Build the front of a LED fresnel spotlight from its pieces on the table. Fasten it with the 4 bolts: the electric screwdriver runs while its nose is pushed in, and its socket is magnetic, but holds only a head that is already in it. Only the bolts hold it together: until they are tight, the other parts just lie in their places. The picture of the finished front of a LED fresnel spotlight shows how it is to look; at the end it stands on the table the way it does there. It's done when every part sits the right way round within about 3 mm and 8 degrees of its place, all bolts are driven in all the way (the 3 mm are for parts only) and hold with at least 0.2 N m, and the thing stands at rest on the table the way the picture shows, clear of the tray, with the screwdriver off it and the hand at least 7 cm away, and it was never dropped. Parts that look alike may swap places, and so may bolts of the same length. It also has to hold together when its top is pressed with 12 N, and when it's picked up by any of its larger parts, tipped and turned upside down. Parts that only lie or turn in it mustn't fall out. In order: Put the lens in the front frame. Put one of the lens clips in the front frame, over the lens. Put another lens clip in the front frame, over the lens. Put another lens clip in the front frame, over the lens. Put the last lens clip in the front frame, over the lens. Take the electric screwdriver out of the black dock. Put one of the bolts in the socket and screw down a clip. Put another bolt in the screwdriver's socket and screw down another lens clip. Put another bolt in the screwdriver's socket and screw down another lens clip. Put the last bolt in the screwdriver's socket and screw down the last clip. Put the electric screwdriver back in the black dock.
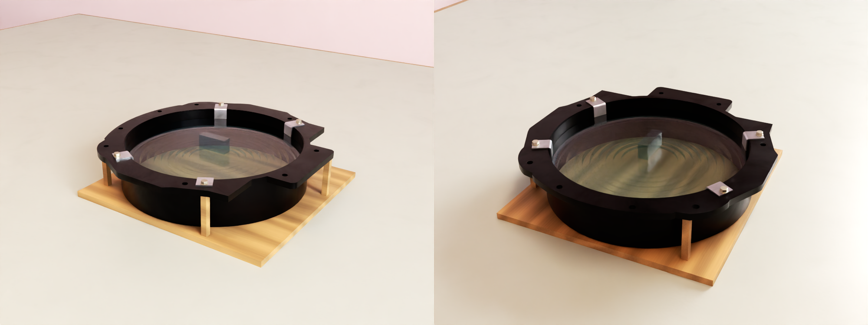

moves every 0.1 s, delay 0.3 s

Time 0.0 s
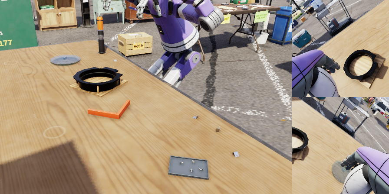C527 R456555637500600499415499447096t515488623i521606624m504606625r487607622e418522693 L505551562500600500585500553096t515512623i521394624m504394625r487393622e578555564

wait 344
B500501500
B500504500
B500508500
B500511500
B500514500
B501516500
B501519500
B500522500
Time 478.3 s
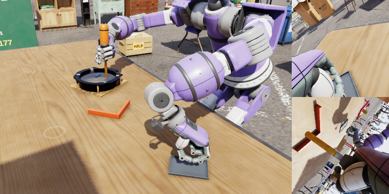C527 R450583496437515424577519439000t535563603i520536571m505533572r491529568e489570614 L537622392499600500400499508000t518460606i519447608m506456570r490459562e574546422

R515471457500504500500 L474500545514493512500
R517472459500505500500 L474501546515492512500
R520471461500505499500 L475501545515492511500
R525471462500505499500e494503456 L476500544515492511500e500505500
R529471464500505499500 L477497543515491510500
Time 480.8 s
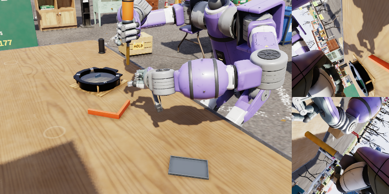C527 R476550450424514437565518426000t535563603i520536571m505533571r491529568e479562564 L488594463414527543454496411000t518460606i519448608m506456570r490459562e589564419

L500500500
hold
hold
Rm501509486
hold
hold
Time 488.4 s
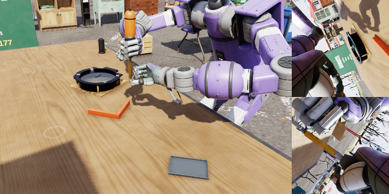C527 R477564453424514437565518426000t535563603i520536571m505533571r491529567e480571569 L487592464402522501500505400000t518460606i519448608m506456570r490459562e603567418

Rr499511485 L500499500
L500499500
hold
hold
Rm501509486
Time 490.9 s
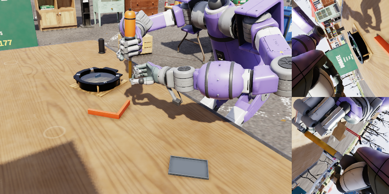C527 R477564453424515437565518426000t535563603i520536571m506533571r491529568e480571569 L487592464402521501500505400000t518460607i519448608m506456570r490459562e603566418

L500500499
hold
hold
Ri500508485
hold
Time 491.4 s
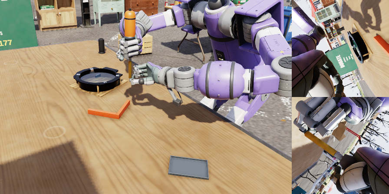C527 R477564453424514437565518426000t535563603i520536571m505533571r491529568e480571569 L487592463402521501500505400000t518460607i519447608m506456570r490459562e603566418

Rm500509486
hold
hold
hold
hold
Rm501509486
hold
Ri501508485
L500500500
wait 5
Rm500509486 L500499500
hold
hold
L500499500
hold
hold
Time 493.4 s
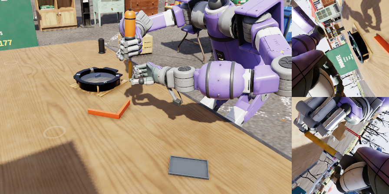C527 R477564453424514437565518426000t535563603i520536571m506533571r491529568e480571569 L487592463402521501500505400000t518460607i519447608m506456570r490459562e603566418

hold
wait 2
L501500500
Rm499509486 L501502500
Ri500508485 L500503500
L500504500
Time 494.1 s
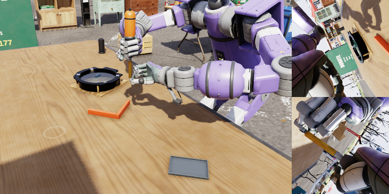C527 R477564453424514437565518426000t535563603i520536571m506533571r491529568e480571569 L487591463402521501500505400000t518460607i519447608m506456570r490459562e603566418

Rr500511483 L500503500
hold
Rm500509486 L500501501t500498499
hold
hold
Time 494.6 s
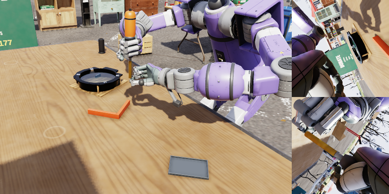C527 R477564453424514437565518426000t535563603i520536571m505533571r491529567e480571569 L487593463402521501500505400000t518460606i519448608m506456570r490459562e603567418

hold
hold
Rm501509486r499511484
Ri501508485
hold
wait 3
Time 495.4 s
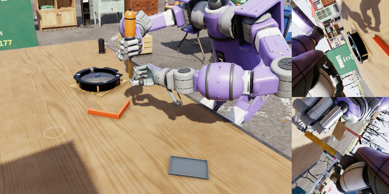C527 R477564453424514437565518426000t535563603i520536571m506533571r491529567e480571569 L487593463402521501500505400000t517459606i519448608m506456569r490459562e603567418

hold
Rm500509486
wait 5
Ri500508485
Rm499509486
hold
hold
Rr499511484
hold
hold
Rm500509486
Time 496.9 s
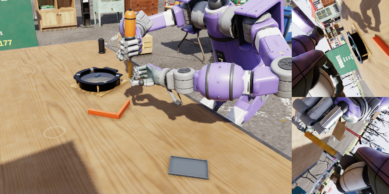C527 R477564453424514437565518426000t535563603i520536571m505533571r491529567e480571569 L487593463402521501500505400000t517459606i519448608m506456569r490459562e603567418

hold
hold
hold
Rm501509486
hold
Ri501508485
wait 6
Rm500509486
hold
hold
R500498501 L501501500t501496498i501504498
R498493503 L503505499t501490494i502509494m500500499r500499499
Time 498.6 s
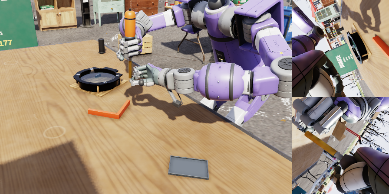C527 R477564453424514437565518426000t535563603i520536571m506533571r491529567e480571569 L487593463402521501500505400000t517459606i519448608m506456569r490459562e603567418

R493492510 L507506498501500500500i502509494
R484499521501498499500e497492528 L511501494501498500500t501495496i501504497m500500501r500500501
R475508532501497499500m499509486e498492543 L511494489502495500500t500501499i499497500m500501503r500501504
R468513539500497499500e501491551 L503489483503491500500t500510501i498489501m500501504r500501505
R467515541500497499500i500508485 L494488479504489500500t500504501i499494501
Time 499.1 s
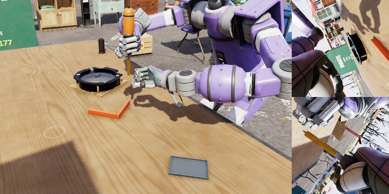C527 R475562455424514437565518426000t535563603i520536571m506533571r491529567e479570570 L489595462402521501501506400000t517459606i519449607m506456569r490459561e604568418

R466515541501497499500e507481549 L490487478505488501500t500508501i499492501m500500502
R468514539501497499500 L491488478505488501500m500499502
R472511534500497499500e507475534 L493490481504490501500t500509500i499491500
R478510527m500509486 L495493485503492501500t499512501i498488500
R479509525501498500500 L495494485503492501500t500505501i500499500
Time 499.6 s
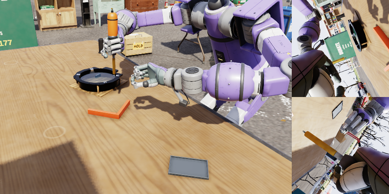C527 R459570475428515433569518430000t535563603i520536571m505533571r491529567e480565594 L489589452403521485518513402003t518466607i518439608m506457573r490460566e610568418

R479510526 L495493482503491501500t500503500i500497500
R477510528500498499500m501509486 L494492479503489500500t499506499i499494499
R475512531500497499500 L494491474505487499500t498511504i498486504
R472511535500497499500 L496489465508483498500t498515511i498484513
R469512539501497500500 L498488456510478497500t499514515i499490514
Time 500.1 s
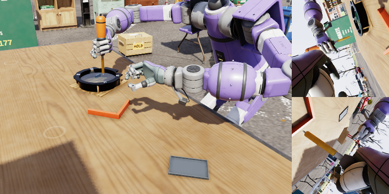C527 R446575490430515430571518432000t535563603i520536571m505533571r491529567e484557608 L486585442407521471533519408018t517476607i517431608m506456574r490460566e610569418

R467512542501497500500 L501490450511476495500i500497509
R467513541500496499500 L505495450513476493500t500503505i500498504
R465514541500497499500 L511499450515476491500
R465515540500497499500 L516502451517476489500t500500501
R469513535501497500500 L521506458518479486500t500501500
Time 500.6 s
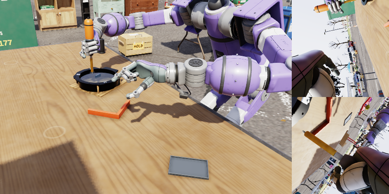C527 R429582511435515426576518437000t535563603i520536571m506533571r491529567e490569615 L486581418426536443567531432047t515496623i515413624m506456574r490460566e612564417

R474512530 L527510465521482483500
R482508522501499499500 L534513475523485481500
R491504513501499499500i501508486 L539514486524489481500
R496501505 L543513496525494481500
L545510504526498481500
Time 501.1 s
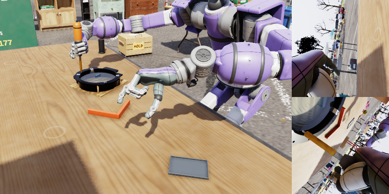C527 R414589527438514423578517440000t535563603i520536571m506533571r491529567e489572612 L498585398458568440591528469047t515496623i515411624m506456574r490460566e614556416

L544504513525503483500
Rr499511485 L543499519523506485500
L541496521521509487500
L534494519519510489500
L524495513514509492500
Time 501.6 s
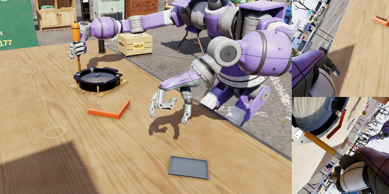C527 R412590529439514422579517441000t535563603i520536571m506533571r491529567e488572610 L522591401488596474598508482048t515496623i515411624m506456574r490460566e623550417

Rm500509486 L514496509508506495500
L507498504
hold
L500500500
hold
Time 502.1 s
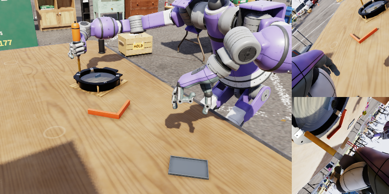C527 R412590529439514422579517441000t535563603i520536571m506533571r491529567e488572610 L536589409500600499595500469048t515496623i515411624m506456574r490460566e628549419

hold
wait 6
L500500500501500500500
hold
hold
hold
